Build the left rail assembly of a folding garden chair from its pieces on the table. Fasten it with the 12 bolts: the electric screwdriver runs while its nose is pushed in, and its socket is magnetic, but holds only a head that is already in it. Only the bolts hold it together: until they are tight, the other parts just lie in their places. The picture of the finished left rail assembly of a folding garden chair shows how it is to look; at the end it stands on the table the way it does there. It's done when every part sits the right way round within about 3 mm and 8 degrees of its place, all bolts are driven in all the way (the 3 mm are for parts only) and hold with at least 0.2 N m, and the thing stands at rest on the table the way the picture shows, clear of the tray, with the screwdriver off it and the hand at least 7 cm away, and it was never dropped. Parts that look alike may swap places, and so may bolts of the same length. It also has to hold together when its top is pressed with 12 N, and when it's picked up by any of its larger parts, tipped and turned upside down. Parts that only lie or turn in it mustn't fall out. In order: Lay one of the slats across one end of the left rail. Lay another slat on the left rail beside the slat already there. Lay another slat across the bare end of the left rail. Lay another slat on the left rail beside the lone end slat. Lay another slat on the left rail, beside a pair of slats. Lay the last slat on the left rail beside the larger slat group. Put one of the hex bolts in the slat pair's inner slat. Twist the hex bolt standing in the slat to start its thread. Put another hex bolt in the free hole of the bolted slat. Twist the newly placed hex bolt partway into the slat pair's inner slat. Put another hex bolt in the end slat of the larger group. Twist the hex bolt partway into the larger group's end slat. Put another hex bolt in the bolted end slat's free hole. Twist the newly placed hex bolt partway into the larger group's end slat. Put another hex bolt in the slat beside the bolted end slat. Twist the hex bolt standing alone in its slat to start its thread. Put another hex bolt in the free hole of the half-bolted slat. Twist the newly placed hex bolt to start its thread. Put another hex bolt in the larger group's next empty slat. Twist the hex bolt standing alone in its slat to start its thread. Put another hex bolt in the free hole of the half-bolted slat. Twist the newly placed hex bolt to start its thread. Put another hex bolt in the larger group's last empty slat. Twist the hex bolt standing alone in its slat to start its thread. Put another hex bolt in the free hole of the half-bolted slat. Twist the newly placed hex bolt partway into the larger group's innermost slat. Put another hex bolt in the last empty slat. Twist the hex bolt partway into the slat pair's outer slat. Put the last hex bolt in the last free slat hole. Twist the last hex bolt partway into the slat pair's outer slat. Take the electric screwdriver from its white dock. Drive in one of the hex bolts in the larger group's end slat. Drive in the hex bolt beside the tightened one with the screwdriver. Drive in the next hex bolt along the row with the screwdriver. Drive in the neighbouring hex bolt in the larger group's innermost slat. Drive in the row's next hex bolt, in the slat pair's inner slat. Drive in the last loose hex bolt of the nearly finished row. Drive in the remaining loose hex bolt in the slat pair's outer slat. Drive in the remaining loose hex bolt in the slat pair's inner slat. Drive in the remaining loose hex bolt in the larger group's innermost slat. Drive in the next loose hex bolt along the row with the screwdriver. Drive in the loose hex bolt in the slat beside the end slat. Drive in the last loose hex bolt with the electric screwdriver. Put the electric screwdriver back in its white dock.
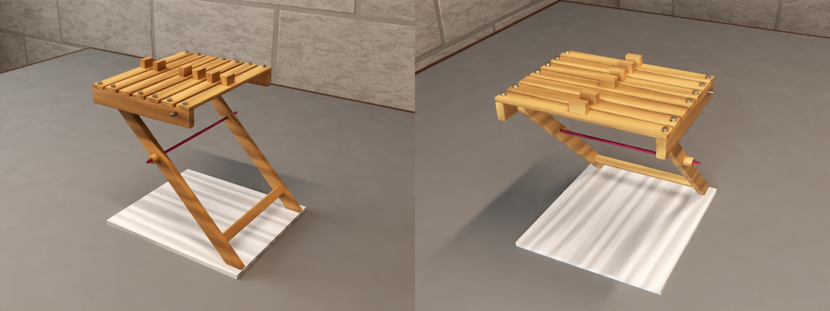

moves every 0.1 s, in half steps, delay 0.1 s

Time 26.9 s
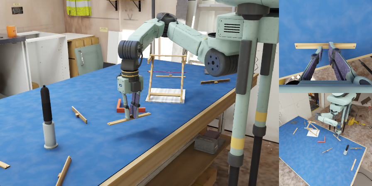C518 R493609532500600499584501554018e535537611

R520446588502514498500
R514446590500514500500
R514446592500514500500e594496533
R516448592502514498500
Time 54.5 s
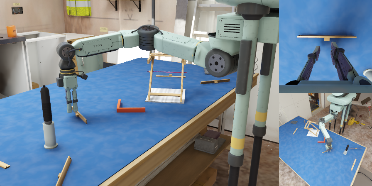C518 R425620567500600500550500413033e510549594

R502514496e498480494
R502516496
R502516498e500494496
R506514502
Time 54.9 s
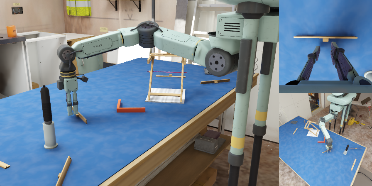C518 R425623566500600500550500413033e510546592

R510508506500502500500e506488504
R514504508
R518504510e512482508
R518504512
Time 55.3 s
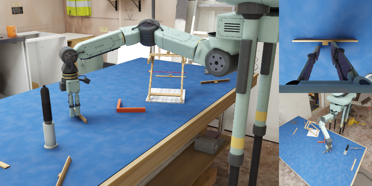C518 R427624567500600500549500413033e511544593

R518500512e514480510
R516498510
R514498508
R510500506
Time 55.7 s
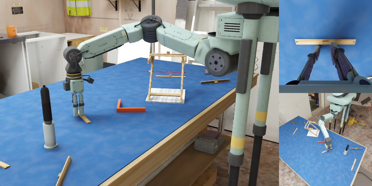C518 R431625569500600500549500413033e514540595

R506500504e504492500
hold
hold
hold
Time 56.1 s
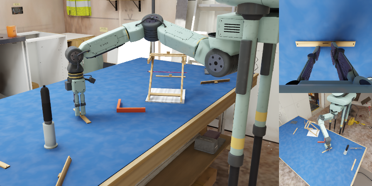C518 R432625570500600500549500413033e515539596

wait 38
R502500500
hold
R504502500
R504504502
R506506504e502494500
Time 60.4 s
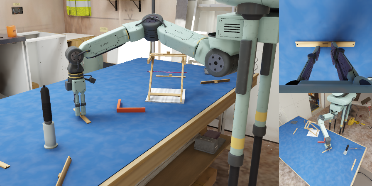C518 R433625570500600500549500413033e516539596

R504506504
R500504500
hold
R498502502
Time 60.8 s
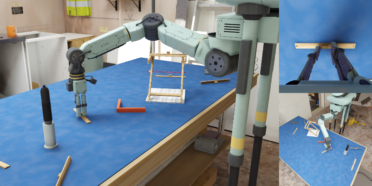C518 R433626571500600500549500413033e516538596

R498502502500500500479
hold
hold
hold
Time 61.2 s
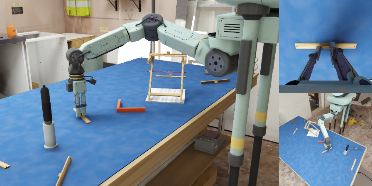C518 R433626571500600500549499413020e515539596

hold
hold
R500498500500500500493
R500498500500500500504
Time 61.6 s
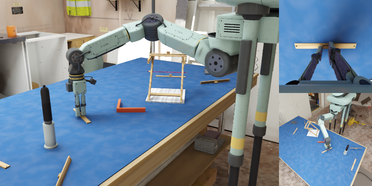C518 R433626571500600500549500413017e516539596

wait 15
R502498498
R502492498
R502480500
R504470504500498500500
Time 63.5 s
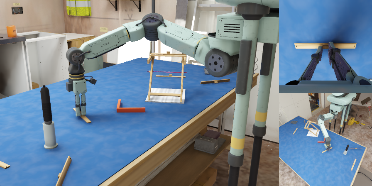C518 R433625571500600500549500413017e516537596

R514458512500496500500
R526448524500494500500
R542440538500490500500
R554436550498486498500
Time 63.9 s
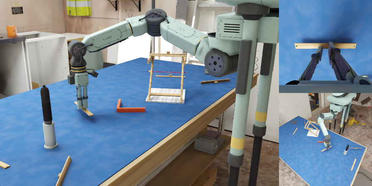C518 R436617573500600500552500414017e520533598

R562434554498486498500e570478546
R564434554500484498500e574504556
R566432556500484498500e574522560
R564432556500484498500e570514548
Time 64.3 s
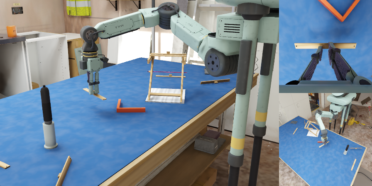C518 R450601585500600500562500421017e539529610

R564430556500484498500e568512540
R566432554500484498500e568504532
R566438554500484498500
R566440556500484498500
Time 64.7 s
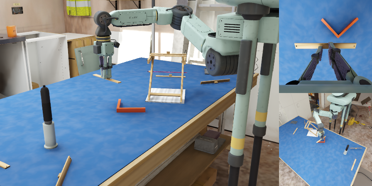C518 R464587596500600499570500429017e554529617

R566440556500484498500
R566440554500484498500
R568446554500482498500
R570454554500482498500
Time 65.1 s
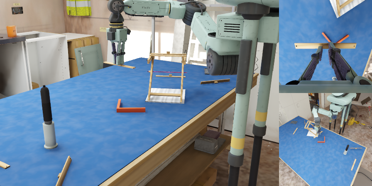C518 R478574608500600500578500438017e569525619

R576470560500482500500e572508510
R580486566500480500500
R584498568500480498500
R586502566500480498500
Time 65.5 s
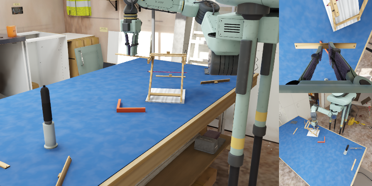C518 R495569621500600500586500450017e585527621

R584502566500480498500
R582500568500480498500e568508494
R582498572500480498500
R580496570500480500500
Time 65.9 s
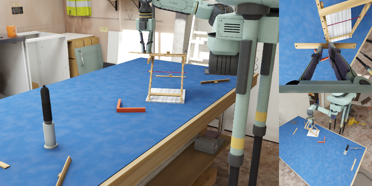C518 R513569635500600499593499463017e600530620

R580498568500480500500
R580500568500480500500
R572504562502482498500
R560506552502486498500
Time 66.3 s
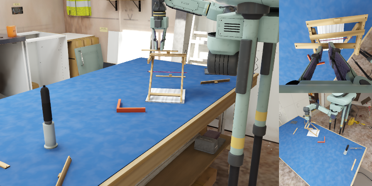C518 R530568649500600499597500477017e611534618

R542506536500490498500
R524502520500494500500
R510500508
hold
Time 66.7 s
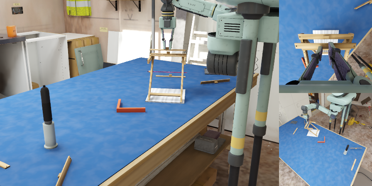C518 R537569656500600499599500483017e614535617

hold
hold
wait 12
R500502500
R500508500
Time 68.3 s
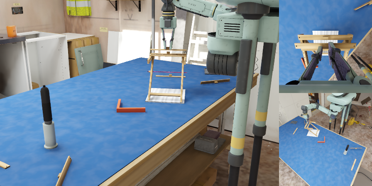C518 R537569656500600499599500483017e614535617

R502516500
R502522498
R502524498500500502500
R500522498
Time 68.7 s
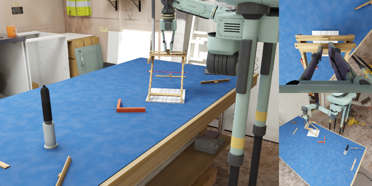C518 R538574655500600499599500483017e615537617

R500516500
R500508500
R500504500
R500502500
